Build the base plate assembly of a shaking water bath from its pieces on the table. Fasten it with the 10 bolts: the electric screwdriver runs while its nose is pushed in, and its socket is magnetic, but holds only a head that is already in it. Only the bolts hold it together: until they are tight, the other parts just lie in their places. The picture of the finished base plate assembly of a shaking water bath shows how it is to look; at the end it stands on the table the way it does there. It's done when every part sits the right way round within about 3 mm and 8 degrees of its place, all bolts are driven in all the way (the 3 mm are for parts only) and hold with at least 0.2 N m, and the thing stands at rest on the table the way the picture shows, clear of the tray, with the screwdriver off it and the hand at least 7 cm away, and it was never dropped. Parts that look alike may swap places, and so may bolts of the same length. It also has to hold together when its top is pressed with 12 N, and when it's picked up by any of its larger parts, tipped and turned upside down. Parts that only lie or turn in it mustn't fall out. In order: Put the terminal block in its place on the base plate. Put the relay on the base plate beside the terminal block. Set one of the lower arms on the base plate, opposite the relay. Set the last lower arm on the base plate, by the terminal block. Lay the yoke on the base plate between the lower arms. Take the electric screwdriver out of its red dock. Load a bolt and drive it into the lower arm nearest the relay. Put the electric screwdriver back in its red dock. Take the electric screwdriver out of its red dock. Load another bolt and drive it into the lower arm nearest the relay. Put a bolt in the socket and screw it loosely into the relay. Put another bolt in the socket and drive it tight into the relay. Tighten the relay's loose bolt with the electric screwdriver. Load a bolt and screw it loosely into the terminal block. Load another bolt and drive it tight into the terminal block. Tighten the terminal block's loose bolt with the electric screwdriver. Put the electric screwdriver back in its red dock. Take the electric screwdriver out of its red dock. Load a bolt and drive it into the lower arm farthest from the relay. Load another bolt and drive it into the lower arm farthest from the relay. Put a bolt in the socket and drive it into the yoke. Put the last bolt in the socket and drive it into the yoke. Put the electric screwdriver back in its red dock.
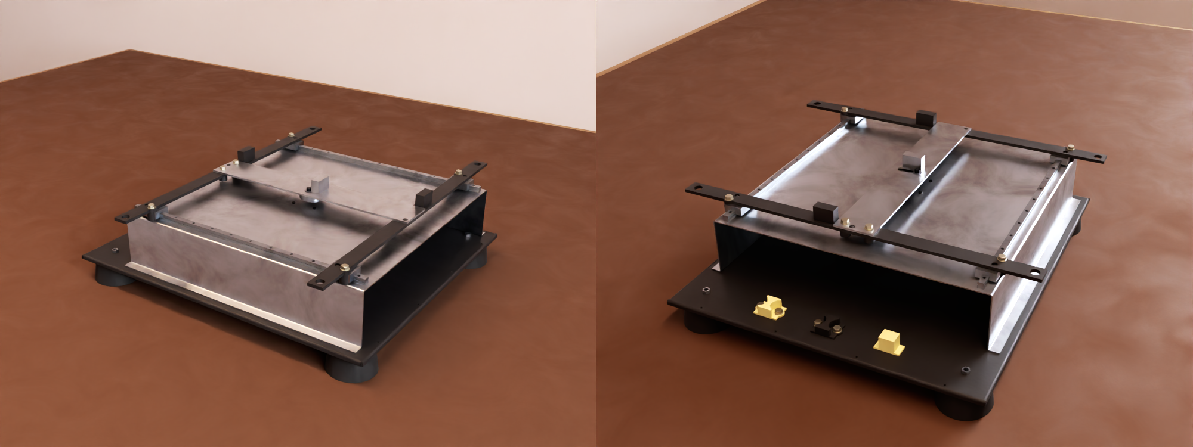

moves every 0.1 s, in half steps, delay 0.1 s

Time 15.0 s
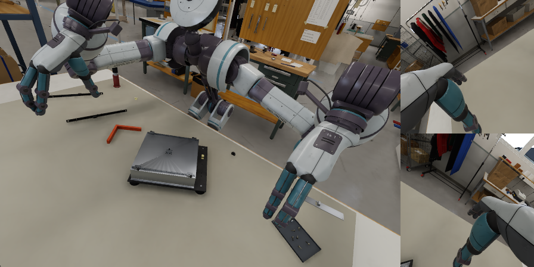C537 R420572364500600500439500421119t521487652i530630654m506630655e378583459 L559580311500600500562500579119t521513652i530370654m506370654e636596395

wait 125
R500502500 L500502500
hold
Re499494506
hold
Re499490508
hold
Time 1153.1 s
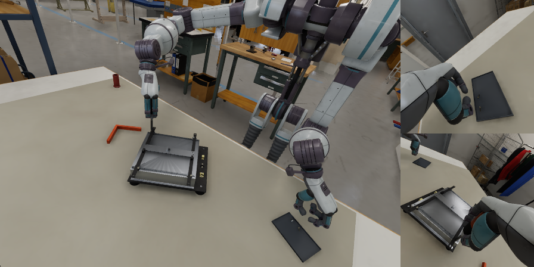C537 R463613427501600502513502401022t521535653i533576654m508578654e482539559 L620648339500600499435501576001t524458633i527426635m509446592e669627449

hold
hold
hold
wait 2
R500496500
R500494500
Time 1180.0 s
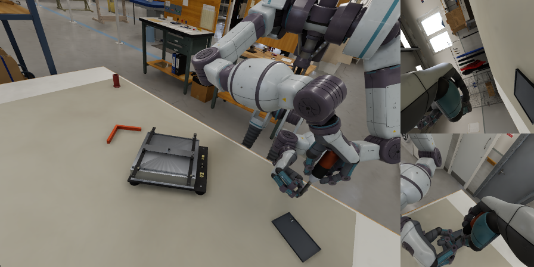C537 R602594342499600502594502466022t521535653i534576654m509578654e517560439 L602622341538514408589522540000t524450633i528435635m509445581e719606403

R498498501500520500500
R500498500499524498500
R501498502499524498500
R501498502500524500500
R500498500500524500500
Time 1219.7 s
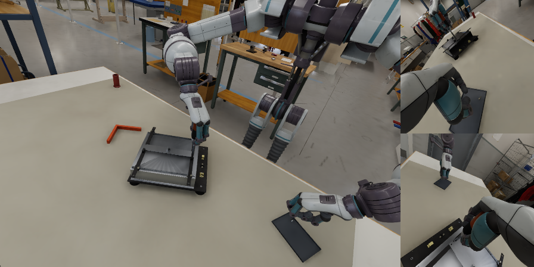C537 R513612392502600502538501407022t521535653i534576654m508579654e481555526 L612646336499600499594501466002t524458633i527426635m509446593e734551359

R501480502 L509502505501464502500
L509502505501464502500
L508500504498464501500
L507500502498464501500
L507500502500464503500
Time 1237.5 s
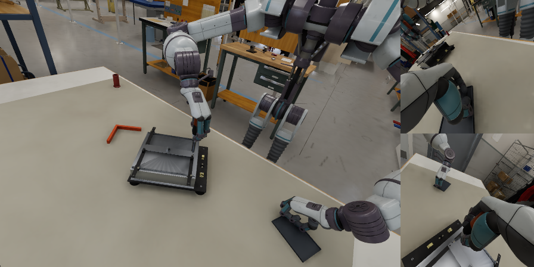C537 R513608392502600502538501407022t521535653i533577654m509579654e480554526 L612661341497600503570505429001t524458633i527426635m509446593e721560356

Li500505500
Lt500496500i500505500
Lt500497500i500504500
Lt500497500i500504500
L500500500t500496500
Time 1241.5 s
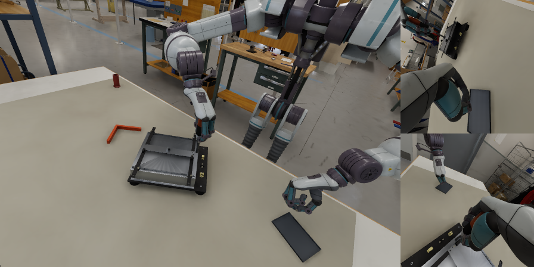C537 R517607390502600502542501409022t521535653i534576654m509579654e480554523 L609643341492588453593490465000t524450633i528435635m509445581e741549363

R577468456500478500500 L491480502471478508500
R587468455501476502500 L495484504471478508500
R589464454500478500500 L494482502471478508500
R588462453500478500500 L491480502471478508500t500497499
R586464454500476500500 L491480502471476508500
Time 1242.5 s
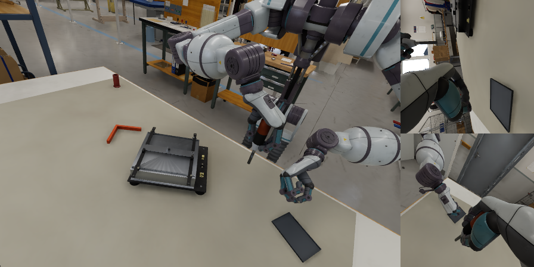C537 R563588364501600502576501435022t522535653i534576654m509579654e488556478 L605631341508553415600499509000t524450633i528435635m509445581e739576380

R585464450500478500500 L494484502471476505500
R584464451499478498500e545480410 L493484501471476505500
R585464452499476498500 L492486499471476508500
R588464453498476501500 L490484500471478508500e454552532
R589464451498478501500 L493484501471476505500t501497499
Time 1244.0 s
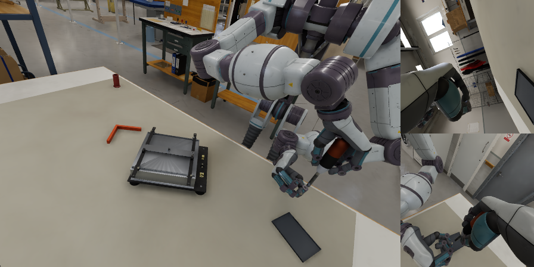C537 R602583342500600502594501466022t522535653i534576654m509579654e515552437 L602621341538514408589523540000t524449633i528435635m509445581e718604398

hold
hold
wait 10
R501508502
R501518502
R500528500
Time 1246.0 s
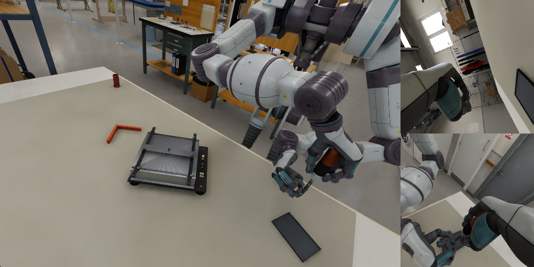C537 R602592342500600502594501466022t522535653i534576654m509579654e515556438 L602621341538514408589523540000t524449633i528435635m509445581e718604398

R498502501
hold
R500502500
hold
R500502500
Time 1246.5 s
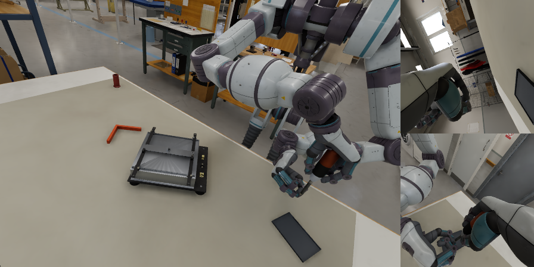C537 R602593342500600502594501466022t522535653i534577654m509579654e515556438 L602621341538514408589523540000t524449633i528435635m509445581e718604398

R500502500
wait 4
Rt501525492
Lt501497498
R498498501500506500500
R497498500500516500500
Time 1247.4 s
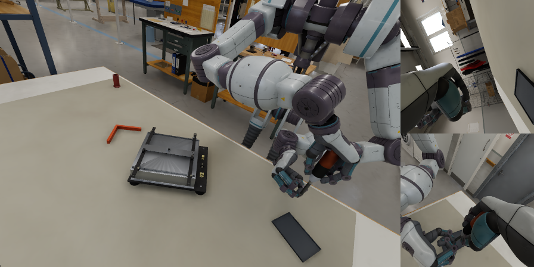C537 R602593342500600502594501466022t521535653i534577654m509579654e516557438 L602621341538514408589523540000t524449633i528435635m509445581e718604398

R500500500500524500500
R500500500498524501500
R501498502498524501500
R501498502499524498500 L500498500
R498498501499524498500
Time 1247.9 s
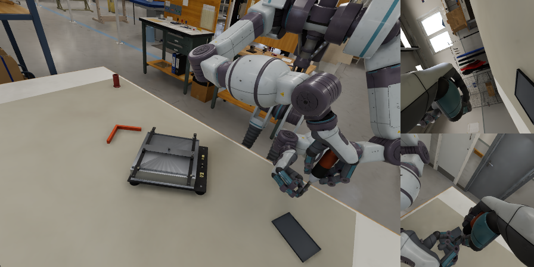C537 R602594342500600502584501447022t521535653i534577654m509579654e513558441 L602621341538514408589523540000t524450633i528435635m509445581e718604398

R498498501498524501500
R498498501498524501500
R498500501500524500500
R500500500500524500500
R500500500500524500500
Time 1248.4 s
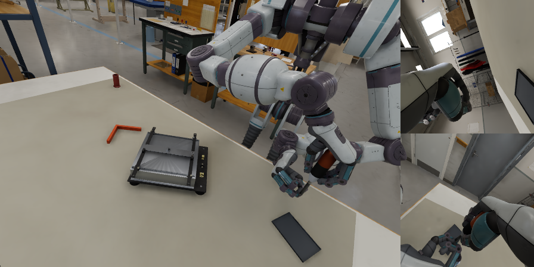C537 R602594342502600502570500429022t521535653i534577654m509579654e511560445 L602621341538514408589523540000t524450633i528435635m509445581e718604398

R500500500498524501500
R502498499498524501500
R503498500500524500500
R501498502500524500500
R501500502498524501500
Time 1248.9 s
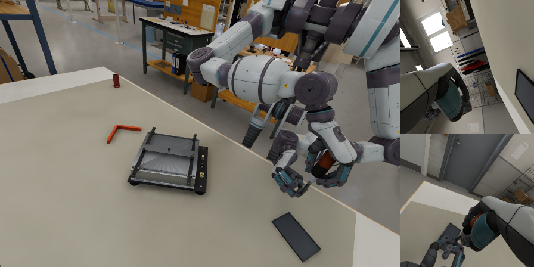C537 R602594342502600502554500416022t521535653i533577654m509579654e512562446 L602621341538514408589523540000t524450633i528435635m509445581e718604398

R501500502498524501500
R500498500500524500500
R500498500500524500500
R500498500500524503500
R500500500500524503500
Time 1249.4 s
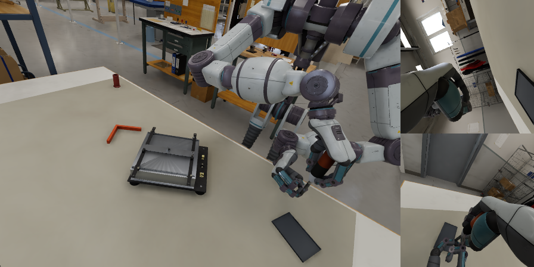C537 R602594342503600501530500405022t521535653i533577654m509579654e514565447 L602621341538514408589523540000t524450633i528435635m509445581e718604398

R500500500500524500500
R500500500500524500500
R501498502498524501500
R501498502498524501500i499490497
R501500502501524502500
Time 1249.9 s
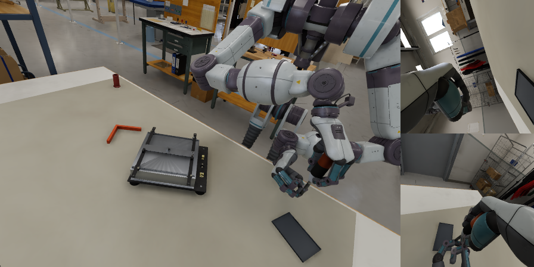C537 R602594342503600500507500400022t521535653i533577654m509579654e517569446 L602621341538514408589523540000t524450633i528435635m509445581e718604398

R500500500501524502500
R500500500500524500500
R500500500500524500500
R500498500501524502500
R503498500500524503500
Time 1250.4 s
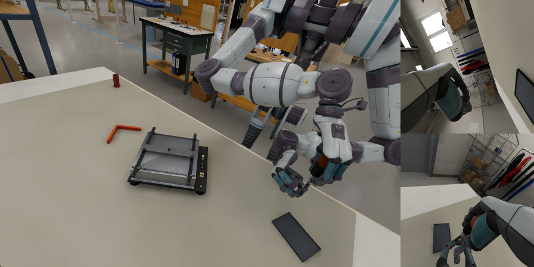C537 R602594342503600500484500401022t521535653i534576654m509579654e522572444 L602621341538514408589523540000t525450633i528435635m509445581e718604398

R503500500498524501500
R501500502500524500500
R500500500500524500500
R500498500501524502500
R500498500501518502500
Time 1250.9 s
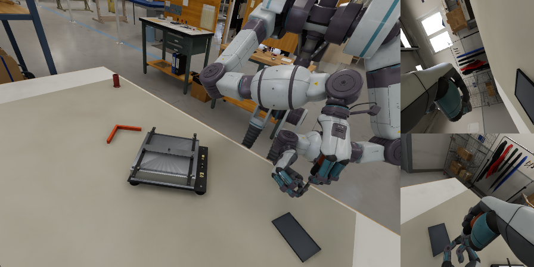C537 R602594342503600499462500408022t521535653i534576654m509579654e527575441 L602621341538514408589523540000t525450633i528435635m509445581e718604398

hold
hold
hold
hold
R500500500 L501502502i500502499
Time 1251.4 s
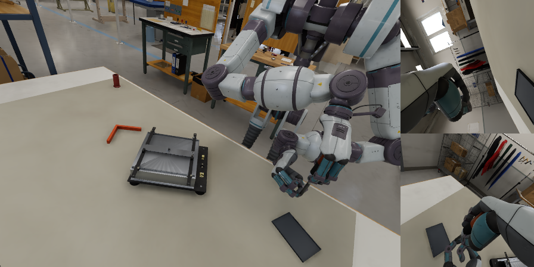C537 R601594342503600499457500410022t521535653i534576654m509579654e530575440 L602621341538514408589523540000t525450633i528435635m509445581e718604398

Lt500499499i500501500
Lt500501500i500499500
R500498500
Lt500501500i500499500
L500500500t500502500i500499500
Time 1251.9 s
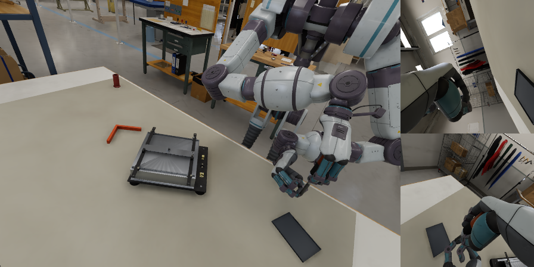C537 R602594341503600499457500410022t521535653i534576654m509579654e530575440 L602621341538514408589523540000t524451633i528434635m509445581e718604398

Lt500503500i500498500
Lt500506500i499493500m500500502
Li499492500m500501506
Lt500504500i499494500m500501509
Lm500501508
Lm500500506
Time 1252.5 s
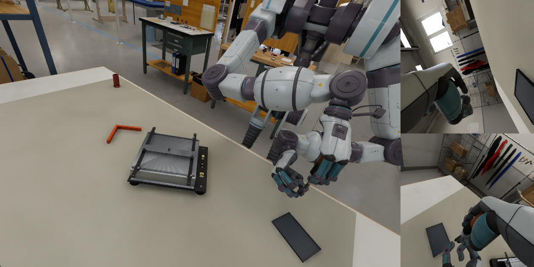C537 R602594341502600499457500410022t521535653i534576654m509579654e530575440 L602621341538514408589523540001t524457633i527426635m509446586e718604398

hold
hold
hold
R501492502
R501486502 Lm499500501
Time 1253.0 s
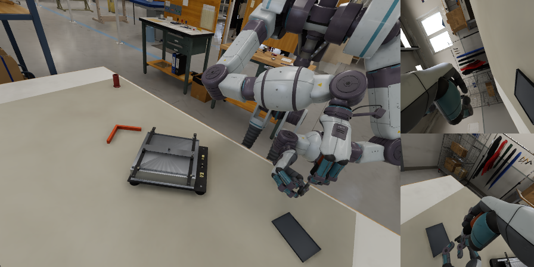C537 R602594341502600499457500410022t521535653i534576654m509579654e530575440 L602621341538514408589523540002t524458633i527425635m509446592e718604398

R500474500
R500464500
R502458499
R502462499
R502476499
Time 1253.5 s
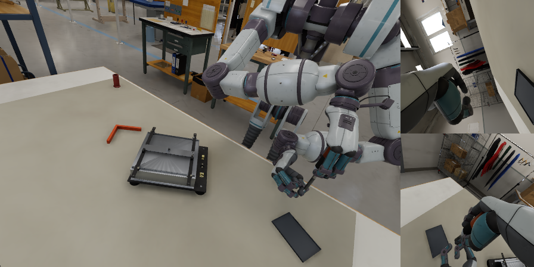C537 R602586341502600499457500410022t521535653i534576654m509579654e530573438 L602621341538514408589523540002t524458633i527425635m508446593e718604398

hold
hold
hold
hold
hold
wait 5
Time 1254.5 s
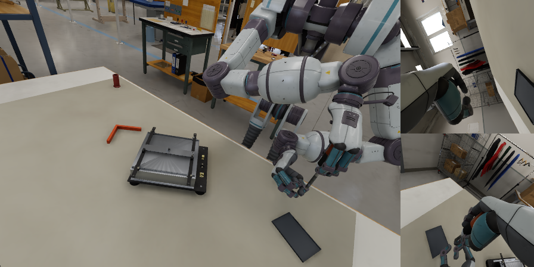C537 R602584341502600499457500410022t521535653i534576654m509579654e530572437 L602621341538514408589523540002t524458633i527425635m508446593e718604398

hold
hold
hold
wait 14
R500492500e492486496 L500504500
R500480500e480464488 L501514502503500500500
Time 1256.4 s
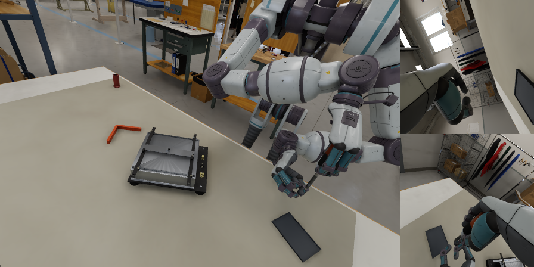C537 R602584341502600499457500410022t521535653i534576654m509579654e530572437 L602621341538514408589523540002t524458633i527425635m508446593e718604398

R494464505500498500500e465442485 L503518500510500502500
R482454512500496500500e446424490 L507510499521502507500
R462448523500490500500t502525492e423410506 L510498500529506507500
R437458540502484499500e409430540 L512492498533506509500
R418472551502478499500 L510492500534506511500
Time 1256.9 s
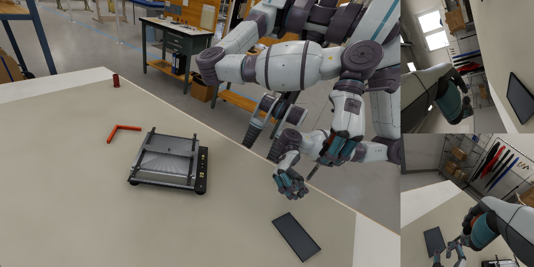C537 R598575344502600498460499408022t521535653i534576654m509579654e518555435 L603624341535528411589520541002t524458633i527425635m508446593e722602398

R410486554502476499500e412488589 L510492500533504509500
R407496554502476499500 L510494500535504508500
R409504553502478499500e431514602 L512492496536506510500
R415512553502478499500 L513494494534506511500
R417520554502476499500 L512494496533506509500
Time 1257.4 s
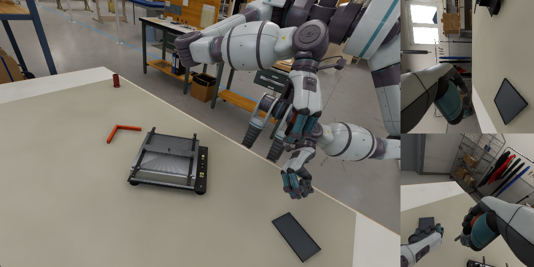C537 R574572358502600499480500402022t522535653i534576654m509579654e496551459 L606624341527558423590514542002t524458633i527425635m508446593e730594393

R415518553500476500500 L509492495533504509500
R414524556500478500500 L509494495536504510500
R416526555502478499500 L512496496536506510500
R418526551502478499500e464482608 L513496494534506511500
R418526548500478500500 L512498493534504511500
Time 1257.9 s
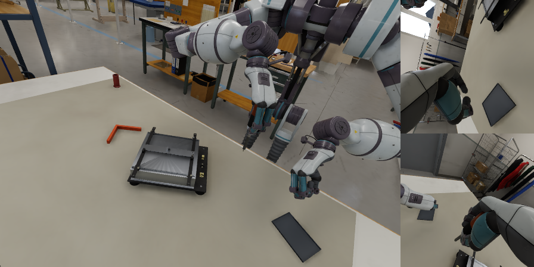C537 R552579373502600500502500400022t522535653i534576654m509579654e483552489 L608624341518581444591508541002t524458633i527425635m508446593e738583385

R418530551500478500500 L512498493535504508500
R417540554502478499500 L513498494535506508500
R416544549502480499500 L512498493534506511500e529438472
R420548547502480499500 L514498492534504511500
R427554543500480500500 L514500492536504510500
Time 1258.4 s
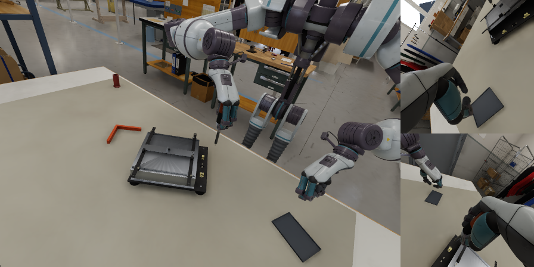C537 R529589387502600500523500403022t522535653i534576654m509579654e477548516 L611624340508596472592504538002t524458633i527425635m508446593e745568379

R436556541500482500500i497490496e501488558 L512498490533506509500
R446560535503486500500 L509498492528504509500
R460554527501490502500 L508500494519502505500
R481546515
R495530504 L502500499503500500500
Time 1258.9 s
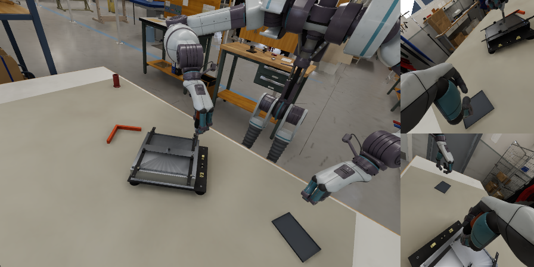C537 R513605397502600501537500407022t522535653i534576654m509578654e478547531 L613623340500600499594500535002t524458633i527425635m508446593e749558375

R502516499500500500500 L502500499501500502500
R502506499 L502500499
hold
hold
hold
